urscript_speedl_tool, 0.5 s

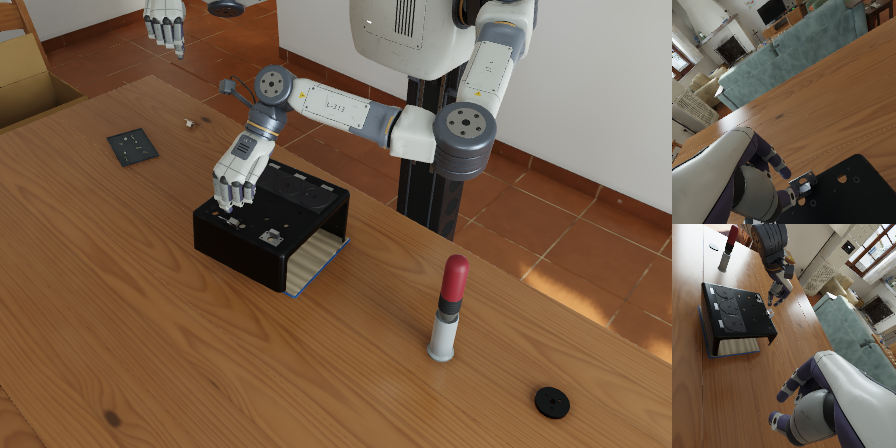R -335 539 1169, 0 100 -1, 13 -1 -99, 4, tips 15 33 125, 16 61 126, 6 44 75, -10 41 66, -21 39 59. L -186 665 807, -11 99 -1, 53 7 84, 3, tips 15 -34 124, 16 -60 125, 6 -44 70, -10 -40 63, -21 -40 57. Base. Camera 1611, 0 66 75, 100 0 0

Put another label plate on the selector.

speedl(in_tool([0.000, 0.000, 0.000, 0.00, 0.00, 0.00]), a=5) # right
rq_move(245) # right
set_thumb([0.000, 0.000, 0.000]) # right
set_index([0.000, 0.000, 0.000]) # right
set_middle([0.000, 0.000, 0.000]) # right
set_ring([0.000, 0.000, 0.000]) # right
set_little([0.000, 0.000, 0.000]) # right
speedl(in_tool([-0.030, -0.034, 0.030, -0.72, 0.48, -0.16]), a=5) # left
rq_move(240) # left
set_thumb([0.000, 0.000, 0.000]) # left
set_index([0.000, 0.000, 0.000]) # left
set_middle([0.000, 0.000, 0.006]) # left
set_ring([0.000, 0.000, 0.003]) # left
set_little([0.002, 0.002, 0.006]) # left
set_base([0.000, 0.000, 0.000])
